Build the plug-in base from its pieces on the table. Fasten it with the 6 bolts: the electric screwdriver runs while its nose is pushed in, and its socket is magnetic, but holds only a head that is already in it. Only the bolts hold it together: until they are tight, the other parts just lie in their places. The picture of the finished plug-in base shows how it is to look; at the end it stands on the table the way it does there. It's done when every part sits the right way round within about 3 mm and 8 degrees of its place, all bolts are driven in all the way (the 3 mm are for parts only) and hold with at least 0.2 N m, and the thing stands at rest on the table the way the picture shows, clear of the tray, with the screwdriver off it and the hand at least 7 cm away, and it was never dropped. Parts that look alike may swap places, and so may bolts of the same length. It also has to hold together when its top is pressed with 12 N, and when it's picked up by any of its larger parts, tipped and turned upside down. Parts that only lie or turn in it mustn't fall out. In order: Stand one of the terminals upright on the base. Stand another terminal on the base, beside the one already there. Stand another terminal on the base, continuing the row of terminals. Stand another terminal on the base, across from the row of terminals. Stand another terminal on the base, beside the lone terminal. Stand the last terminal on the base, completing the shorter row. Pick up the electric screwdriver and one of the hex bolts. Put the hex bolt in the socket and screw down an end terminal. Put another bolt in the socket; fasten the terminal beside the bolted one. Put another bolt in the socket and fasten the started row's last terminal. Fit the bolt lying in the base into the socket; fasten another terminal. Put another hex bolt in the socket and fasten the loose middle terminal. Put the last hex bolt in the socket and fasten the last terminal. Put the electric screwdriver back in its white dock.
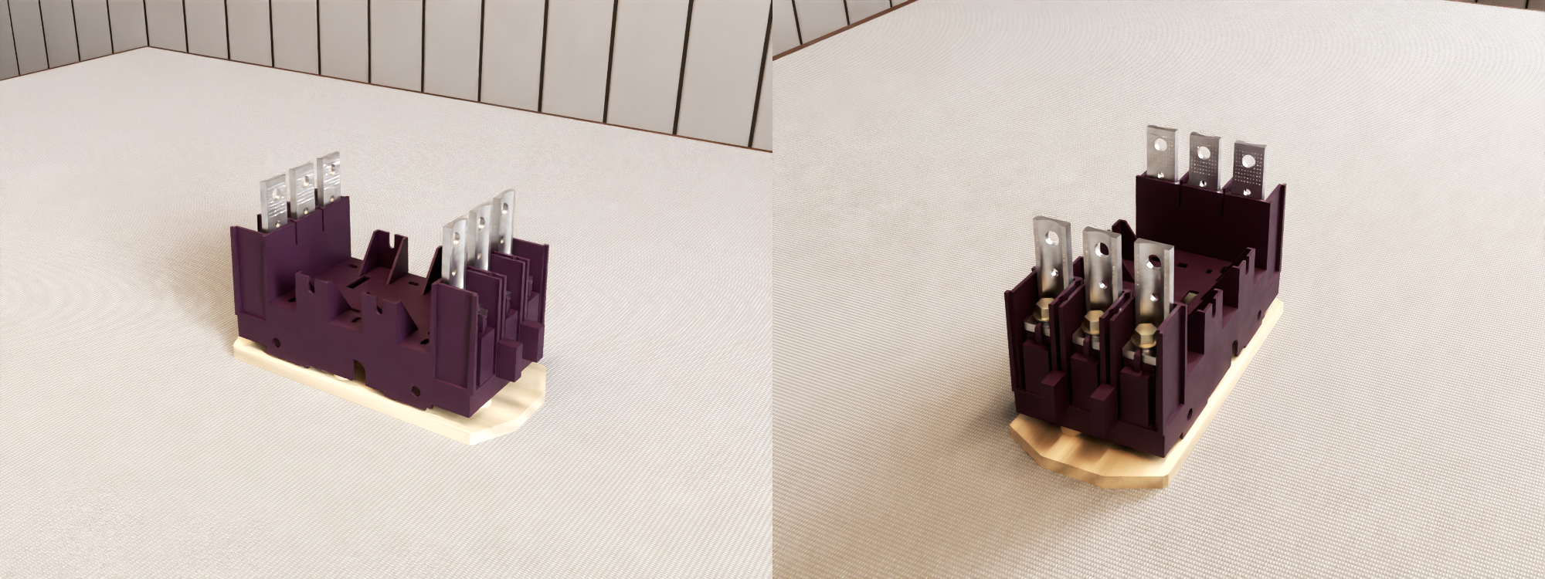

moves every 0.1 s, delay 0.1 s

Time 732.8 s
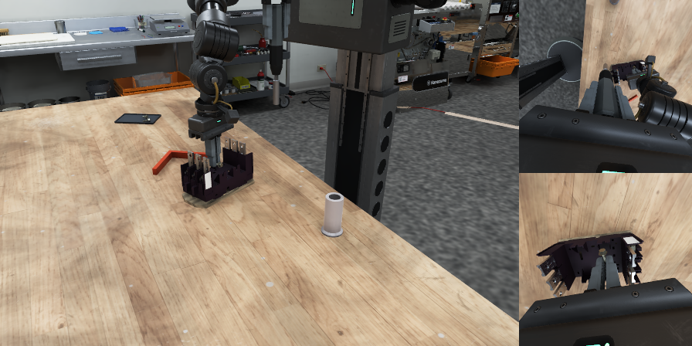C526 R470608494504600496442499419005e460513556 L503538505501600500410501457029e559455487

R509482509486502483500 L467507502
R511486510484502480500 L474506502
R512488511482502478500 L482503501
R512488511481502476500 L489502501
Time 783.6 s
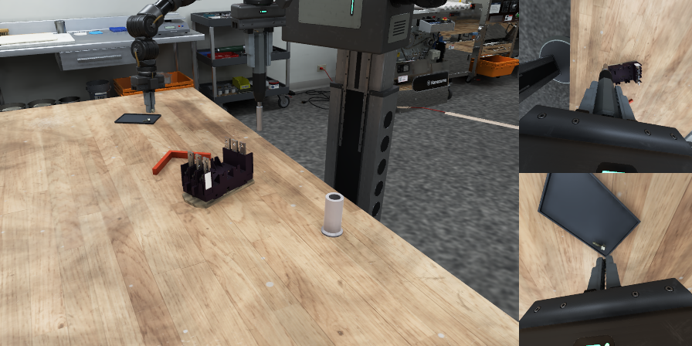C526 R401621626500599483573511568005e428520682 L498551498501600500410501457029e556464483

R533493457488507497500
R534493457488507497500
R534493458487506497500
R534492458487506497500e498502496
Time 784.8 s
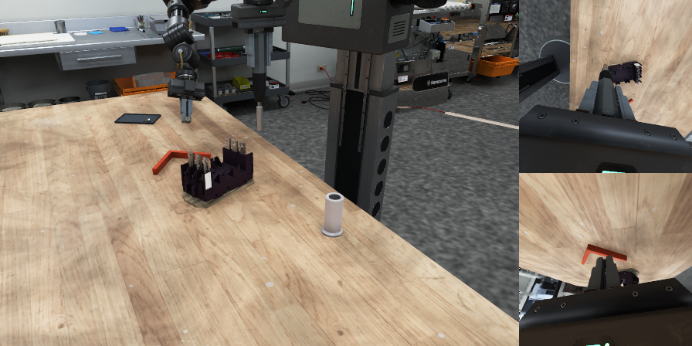C526 R443611571503577436591525534005e424532671 L498551498501600500410501457029e556464483

R533492460488505495500
R533492460488505495500
R533492460488504495500e503527473
R534492461489504494500
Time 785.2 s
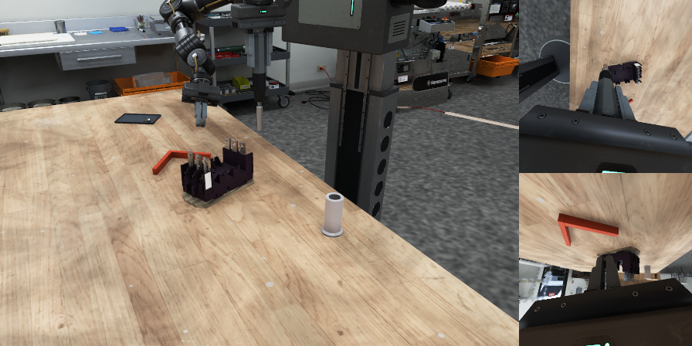C526 R457607553504564424595522524005e424543660 L498551498501600500410501457029e555464483

R535492461489504494500
R535492460488504494500
R533491460488504494500
R532491460488504494500e519538470
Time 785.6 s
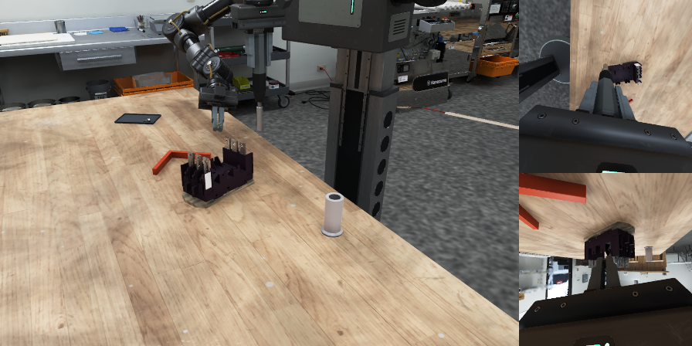C526 R471604536504551414598516515005e429558648 L498551498501600500410501457029e555464483

R533491460488503494500
R533491461488503493500
R533491461488503493500
R532491463489502494500e530531468
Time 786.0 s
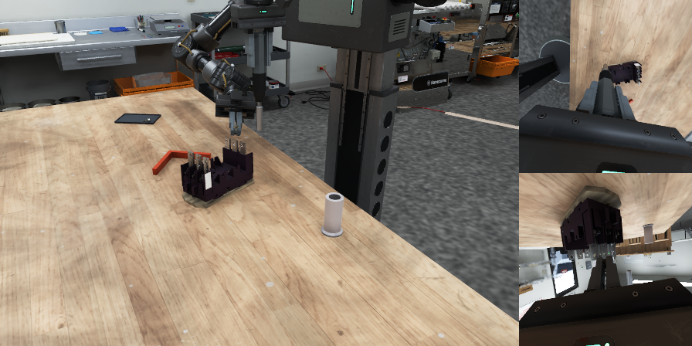C526 R485600519505535406599508508005e440574635 L498551498501600500410501457029e555464483

R528492466490502495500
R523493468491502495500
R517495472493501496500e519513475
R513497475496500497500
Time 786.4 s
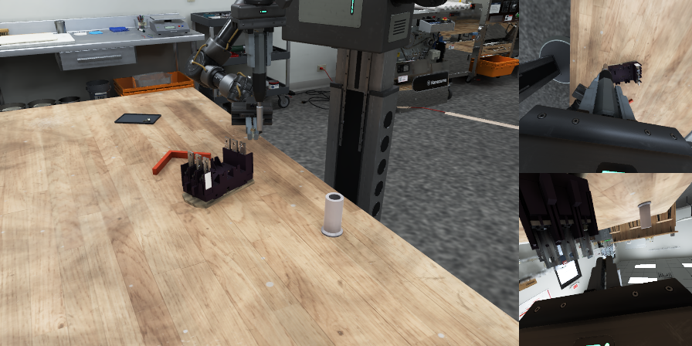C526 R495597505504522403600502505005e451583623 L498551498501600500410501457029e555464483

R509500479498500499500
R504502483
R502502488
R501501492
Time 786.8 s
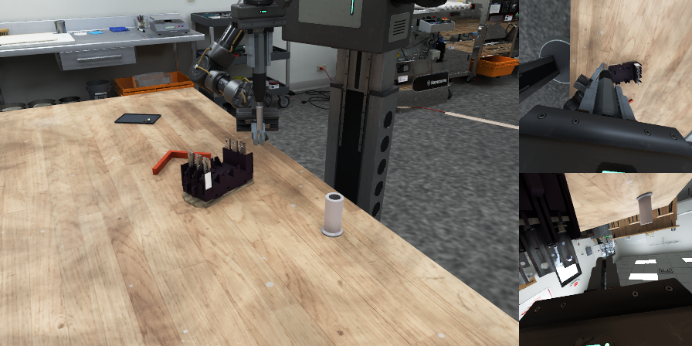C526 R498598498504520402600501505005e454584616 L498551498501600500410501457029e555464483

R501501495
hold
hold
R500499501
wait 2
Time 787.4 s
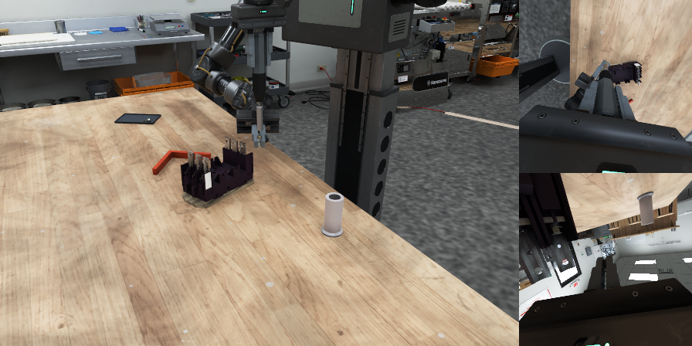C526 R498598496505521402600501505005e455584615 L498551498501600500410501457029e555464483

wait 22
L500500498
L500502497
L500503497
L500504499
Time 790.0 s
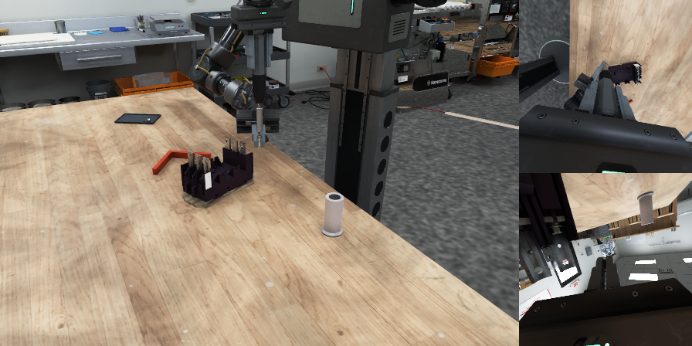C526 R498598496505521402600501505005e455584615 L497552497501600500410501457029e555465482

L500505500
L501506501
L501507501
R500499500 L500507500
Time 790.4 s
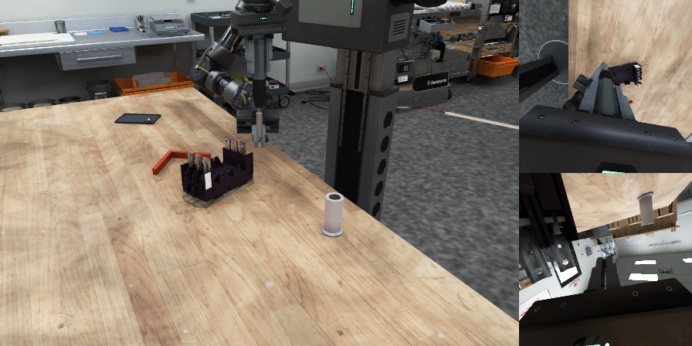C526 R498599497505521402600501505005e455584615 L498555497500600500410500457029e555467481

L500506500
hold
hold
hold
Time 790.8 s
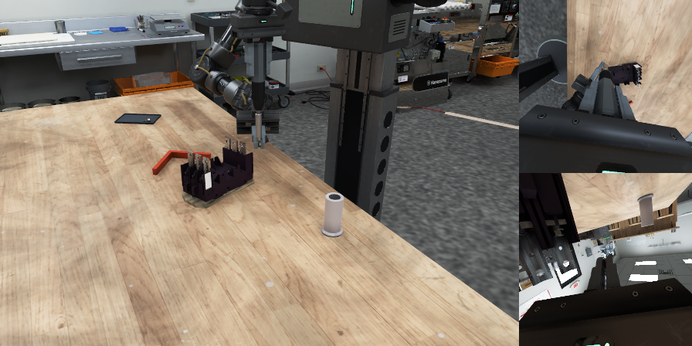C526 R498599496504521402600501505004e455584615 L497556497500600500410500457029e555467481

hold
hold
hold
R500499501499500500500
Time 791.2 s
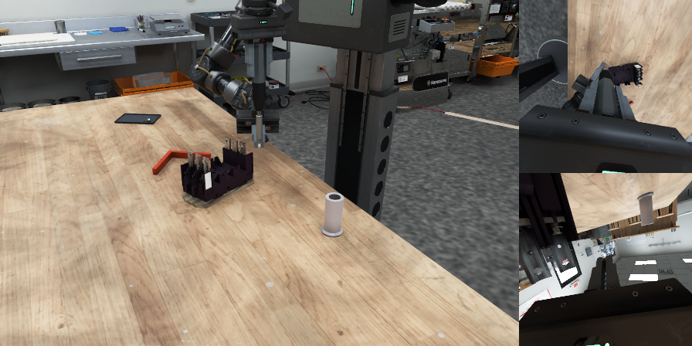C526 R498598496505521402600501505004e455584615 L497556497500600500410500457029e555468481

hold
hold
hold
hold
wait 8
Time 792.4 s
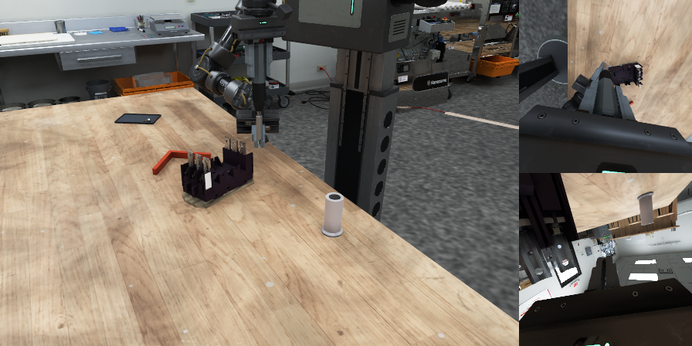C526 R498598496505520402600501505004e455584615 L497556497500600501410500457029e555468481

hold
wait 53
R500499500500500500518
hold
hold
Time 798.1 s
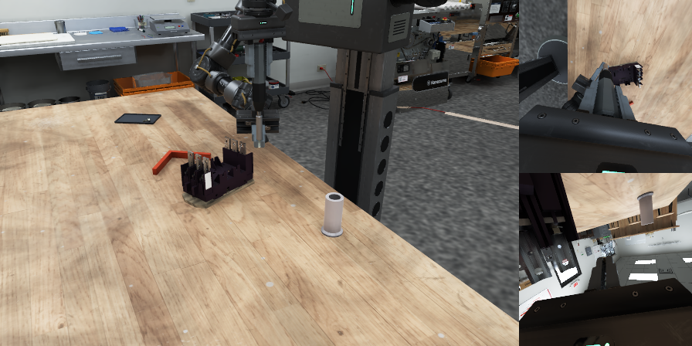C526 R498598496505521402600501505004e455584615 L497556497500600500410500457029e555468481

hold
hold
hold
R501500502
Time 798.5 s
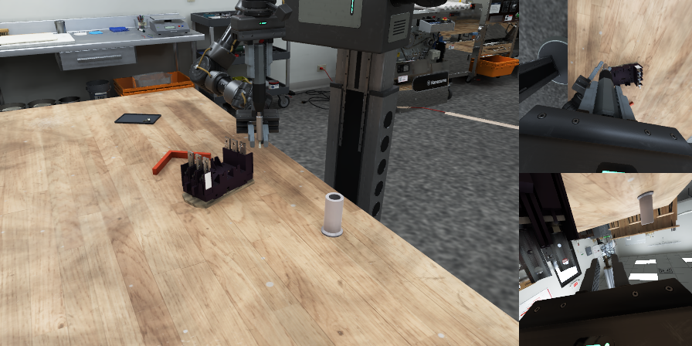C526 R498598496505520402600501505022e455584615 L497556497501600500410501457029e554468481

R500500506
R499498511
R499497517
R499496521500500500478
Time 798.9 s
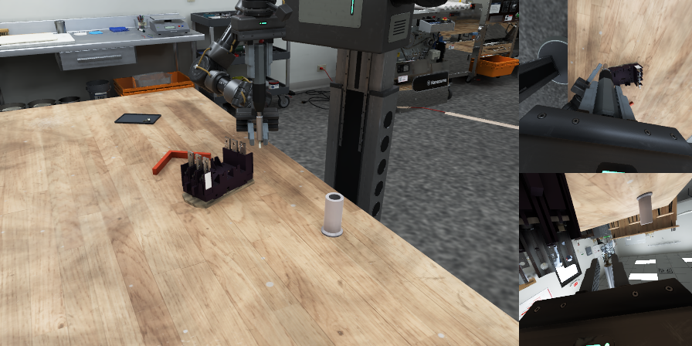C526 R497597501505520402600501505022e454584619 L497556497501600500410501457029e554468481

R499496521
R500496518
R500497512e496498509
R499498506501499501500
